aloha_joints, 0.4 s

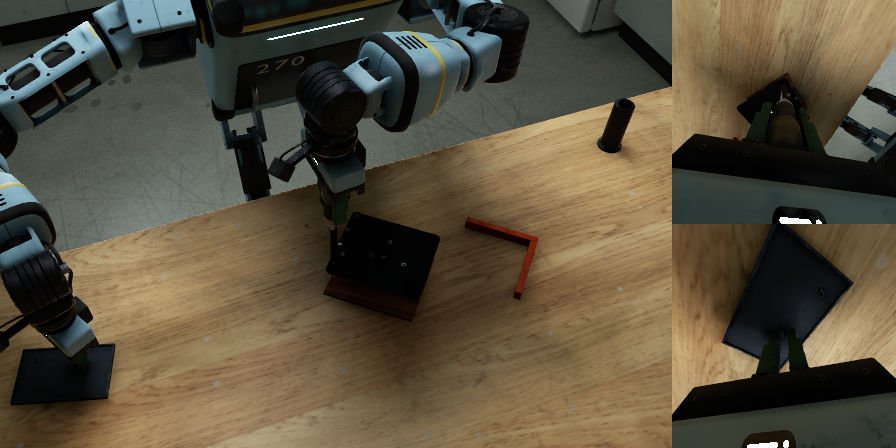R joints 85 75 -62 91 -99 83 76, 475 -517 15, -1 -1 -100, -87 -49 1, 12. L joints 131 -4 -82 72 -83 100 -8, 495 -88 229, 0 0 -100, -100 -8 0, 35. Torso joints 351. Camera 1156 -321 1022, -61 22 -77, 35 94 -1
[2.280, -0.069, -1.434, 1.252, -1.445, 1.745, -0.142, 0.31, 1.485, 1.302, -1.089, 1.591, -1.728, 1.451, 1.324, 0.11, 0.351]

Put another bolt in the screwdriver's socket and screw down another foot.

[2.281, -0.070, -1.433, 1.251, -1.444, 1.746, -0.142, 0.00, 1.485, 1.302, -1.089, 1.592, -1.728, 1.450, 1.324, 0.00, 0.351]
